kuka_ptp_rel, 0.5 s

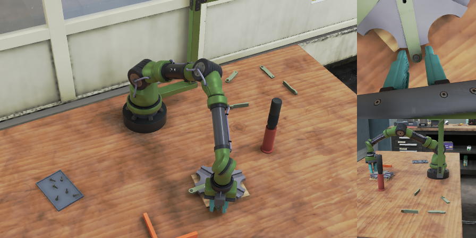R joints -28 58 -45 75 19 82 -12, 508 32 27, -8 5 -100, 56 83 0, 29. Camera 1294 -541 1290, -65 35 -68, 45 89 3

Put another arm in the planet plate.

PTP_REL {A1 -4.64, A2 -6.28, A3 -1.92, A4 5.76, A5 -2.33, A6 0.47, A7 -4.17}
